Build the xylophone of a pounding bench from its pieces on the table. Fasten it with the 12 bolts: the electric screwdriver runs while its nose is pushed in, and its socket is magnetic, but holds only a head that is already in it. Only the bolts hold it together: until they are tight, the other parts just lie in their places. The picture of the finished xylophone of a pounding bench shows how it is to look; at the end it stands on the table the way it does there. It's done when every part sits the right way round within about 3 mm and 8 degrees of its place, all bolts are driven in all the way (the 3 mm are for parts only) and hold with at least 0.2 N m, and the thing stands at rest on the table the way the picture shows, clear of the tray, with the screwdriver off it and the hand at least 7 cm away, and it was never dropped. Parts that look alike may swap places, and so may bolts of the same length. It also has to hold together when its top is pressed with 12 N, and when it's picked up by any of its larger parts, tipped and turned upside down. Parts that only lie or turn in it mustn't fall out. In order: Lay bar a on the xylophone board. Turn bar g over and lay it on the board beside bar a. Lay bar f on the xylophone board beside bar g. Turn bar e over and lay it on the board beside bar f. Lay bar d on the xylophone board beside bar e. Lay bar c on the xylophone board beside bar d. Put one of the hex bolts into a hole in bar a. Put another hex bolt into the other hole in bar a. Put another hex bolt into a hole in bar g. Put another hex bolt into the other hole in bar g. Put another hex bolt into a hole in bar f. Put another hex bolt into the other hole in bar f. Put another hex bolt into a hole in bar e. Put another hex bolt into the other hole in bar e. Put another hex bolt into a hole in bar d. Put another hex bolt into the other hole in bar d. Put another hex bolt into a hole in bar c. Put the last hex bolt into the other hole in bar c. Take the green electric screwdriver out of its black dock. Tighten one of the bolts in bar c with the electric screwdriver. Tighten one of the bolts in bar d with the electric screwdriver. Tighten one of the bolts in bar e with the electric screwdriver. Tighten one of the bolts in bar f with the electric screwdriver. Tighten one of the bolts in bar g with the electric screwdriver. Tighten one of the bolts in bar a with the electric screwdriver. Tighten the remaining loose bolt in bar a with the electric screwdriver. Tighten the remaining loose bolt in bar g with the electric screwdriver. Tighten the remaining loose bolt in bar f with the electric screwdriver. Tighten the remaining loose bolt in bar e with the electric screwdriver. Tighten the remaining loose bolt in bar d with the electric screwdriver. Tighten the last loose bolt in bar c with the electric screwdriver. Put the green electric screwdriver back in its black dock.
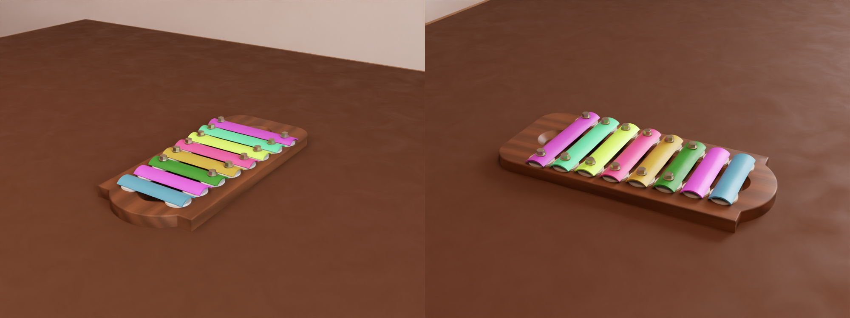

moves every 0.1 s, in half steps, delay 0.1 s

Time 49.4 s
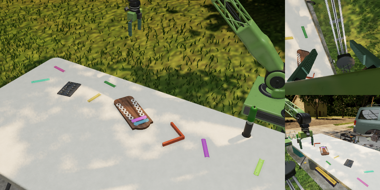C536 R489705713501600500551500586104e589606667

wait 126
R500502500e498490501
hold
Re495484503
Re493480502
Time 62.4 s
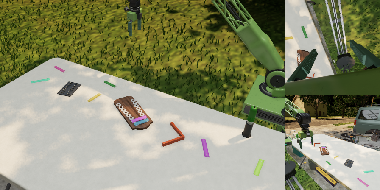C536 R489705713501600500551500586104e588603668

Re493476502
Re493480504
Re493478504
Re491476504
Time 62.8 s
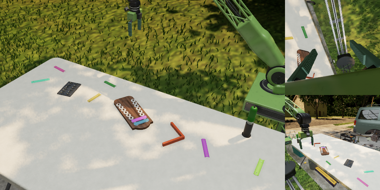C536 R489705713501600500551500586104e586598668

Re490474506
Re488472505
Re488472505
Re488472505
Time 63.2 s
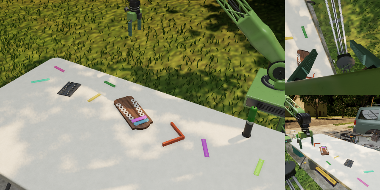C536 R489705713501600500551499586104e584592669

Re488472505
Re486470506
R500502500e486472506
Re486472506
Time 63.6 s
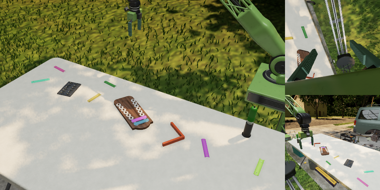C536 R489705713501600500551499586104e581586671

Re486472506
Re486472506
Re486474506
Re488476505
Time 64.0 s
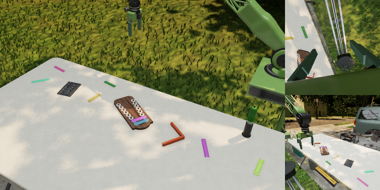C536 R489705713501600500551499586104e578580672

R500498500e488478505
Re488480505
Re488482505
Re491484504
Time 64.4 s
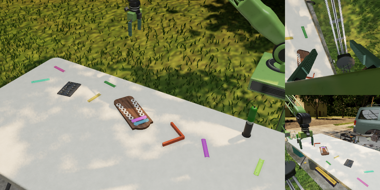C536 R489705713501600500551499586104e575576673

hold
Re493486502
hold
R500496500e493486502
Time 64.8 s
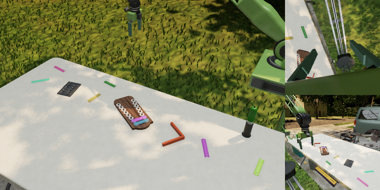C536 R489705713501600500551499586104e574573674

R500500500
hold
hold
hold
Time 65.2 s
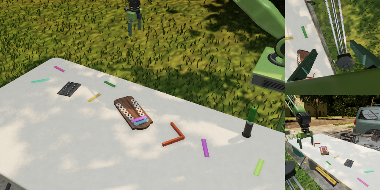C536 R489705713501600500551499586104e573572674

hold
hold
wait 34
R498506499
R491522495498504499500
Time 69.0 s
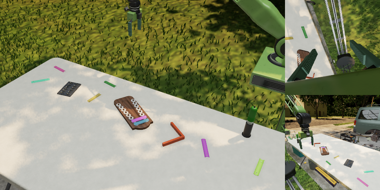C536 R489705713501600500551499586104e573572674

R484544491499508498460
R478564490497510495460
R474580489497512495460
R470594488497514497460
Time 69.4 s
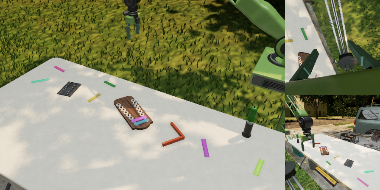C536 R485716711504600498556500583080e565583675

R471602484495516496467
R471604486495516495500
R471602486495516495500
R471600486497516497500
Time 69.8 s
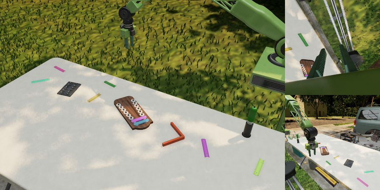C536 R478738708507600494566500575040e555603677

R474594489497516497500
R475584487497514497500
R479572486497512497500
R484552489499508498500
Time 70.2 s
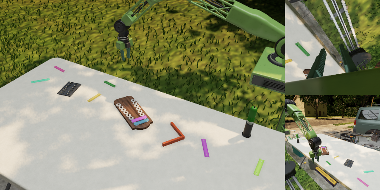C536 R473756705509599491573500568040e549617678

R491534495498506499500
R494514498
R500504500500500500500
hold
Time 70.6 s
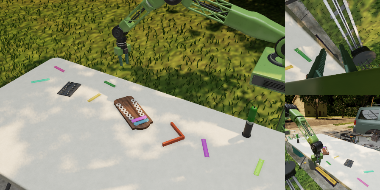C536 R471764704510599489577500564040e546626678

hold
hold
B506500508
B518500525
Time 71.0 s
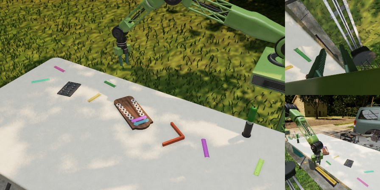C536 R470764703510599489576500565040e544626677

B530500542
B536499550
B534497547
B525497534
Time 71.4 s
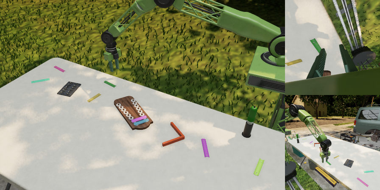C536 R449765678511599490567499574040e525626660

B511499516
hold
hold
hold
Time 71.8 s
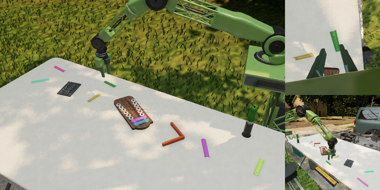C536 R442764669512599491564499577040e521626657

hold
R500500500
hold
hold
hold
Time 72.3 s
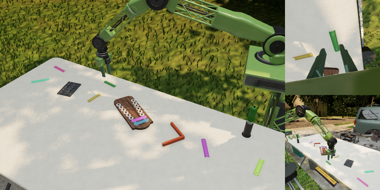C536 R443764669512599491564499577040e521626657

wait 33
R502502499499500498500
R509508496494500492500
R514518494489500487489
R521528491484498483500
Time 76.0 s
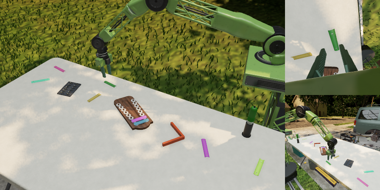C536 R445766668517598486564499577034e520630658

R526532489483498479500
R522532489483500479500
R515530492486500484500
R511526497491500489500
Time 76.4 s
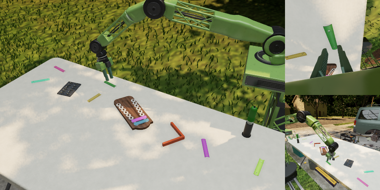C536 R449773666531592475563500577029e518642661

R507522496495500495500
R504516499499500498500
R504514501
R502510501
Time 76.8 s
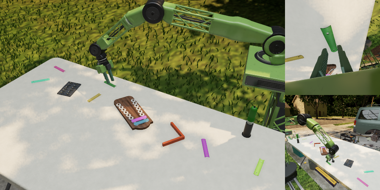C536 R451777665534590473563499577029e517647662

R500506500
R500504500
R500504500
hold
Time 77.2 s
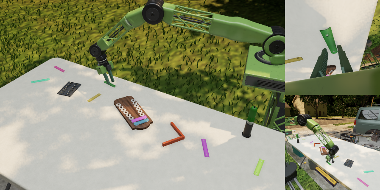C536 R451778665534590473563499577029e517648662

hold
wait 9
R500504500
R502510501
R502512501
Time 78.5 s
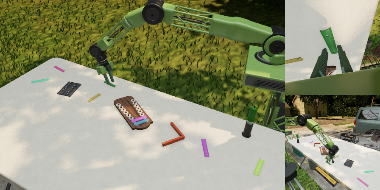C536 R451779665534590473563499577029e517649662

R500512500
R498510499
R498508499
R499506498
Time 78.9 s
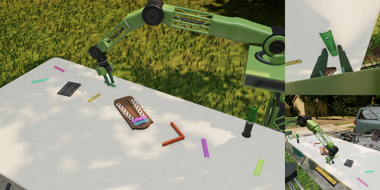C536 R451781665534590473563499577029e517650662

hold
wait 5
R499506498500500500490
R499506498500500500490
R500506500500500500488
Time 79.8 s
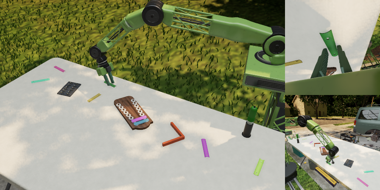C536 R450781665534590473563499578023e516651662

hold
hold
hold
R500504500500500500504
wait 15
R499494502500498500500
R499478502498496499500
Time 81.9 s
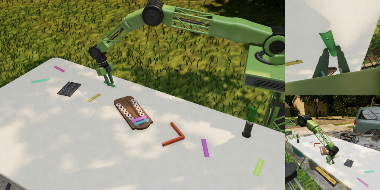C536 R450781665534590473563499578022e516651662

R502468501498488501500
R504468501496478501500
R507468498494472500500
R512468495494470500500
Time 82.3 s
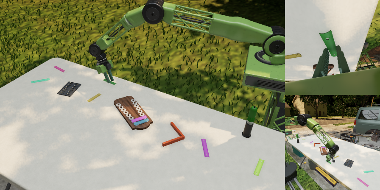C536 R451775665536590475555501583022e517647661

R521472493493468502500
R527480491493466502500
R532486490494466500500
R532490488494466500500
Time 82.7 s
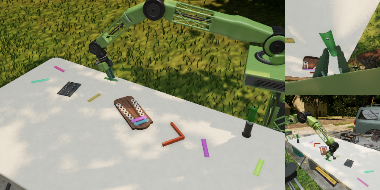C536 R456769664540589480530508595022e518638658

R532490488494466500500
R534488489494468500500
R536490489494468500500
R536490489493468502500
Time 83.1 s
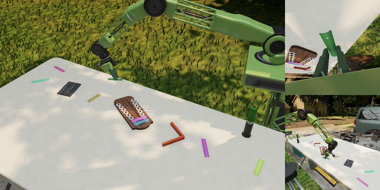C536 R463767662544589487505513599022e519631654

R532492490493470502500
R525494492494474500500
R516496494496482499500
R511496497498488499500
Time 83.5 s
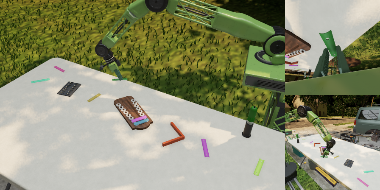C536 R469766660545589492484517597022e520625651

R507498498500492500500
hold
hold
R499500502
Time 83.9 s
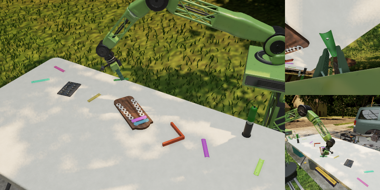C536 R470765659546589494479518596022e520624650

hold
B497500504
B486502516
B471506534
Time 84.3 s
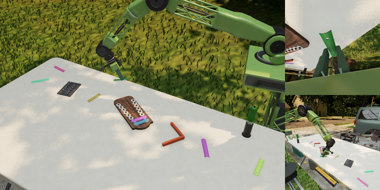C536 R471766657546589494478518596022e522625646

B457508550
B451510558
B452514557
B458514551
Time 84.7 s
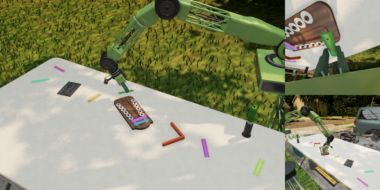C536 R484765612546589501463517591022e537624605

B469511538
B485507520
hold
hold
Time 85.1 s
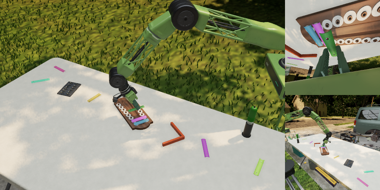C536 R496765582545589506455517587022e546625587

hold
hold
hold
hold
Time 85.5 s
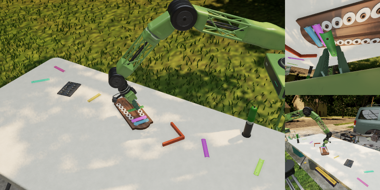C536 R495765584546589506455518588022e546625588

hold
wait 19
R501506498
R505522497
R507532496498500499500
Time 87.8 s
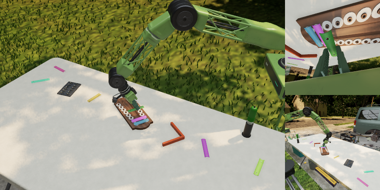C536 R495766583546589506455518588022e545626587

R505530495
R503522497
R501516498
R500510500
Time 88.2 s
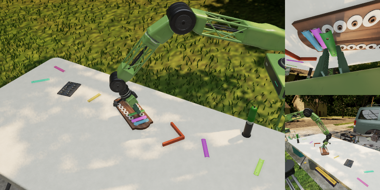C536 R496773583546589505455518587022e544630587

R500506500
R500504500
R500504500
hold
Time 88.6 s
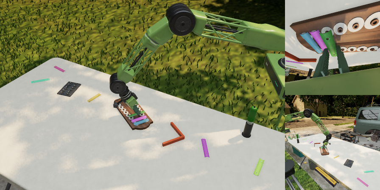C536 R496774583546589505455518587022e544631587

hold
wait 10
R501502498
R501506498501498498500
R501510498
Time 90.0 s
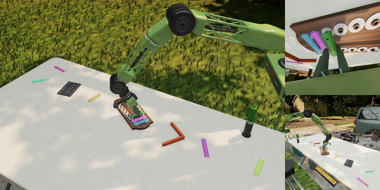C536 R496774582546589505455518587022e544631587

R500510500
R500504500
R500502500
hold
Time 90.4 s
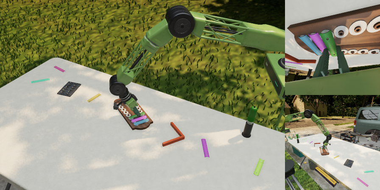C536 R496776582547588505454519587022e544633586

hold
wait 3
R500500500500500500514
R500500500500500500505
hold
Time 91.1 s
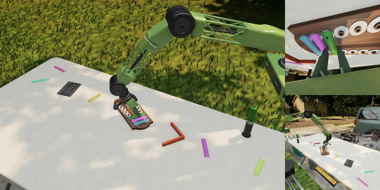C536 R496776582547588505454519587037e543633586

hold
hold
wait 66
R499488498
R499470498499498502513
